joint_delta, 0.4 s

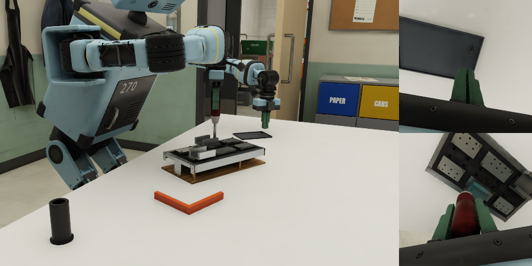R joints 122 14 -85 105 -86 94 71, 424 2 197, 0 0 -100, 33 -94 0, 33. L joints 100 63 -83 94 -99 82 163, 511 407 47, 0 1 -100, 74 67 0, 2. Torso joints 386. Base. Camera 851 -1163 422, -37 89 -25, 92 39 2

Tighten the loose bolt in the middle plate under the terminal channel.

R497500497500496498500467 L500499500499500500500498 B500500500
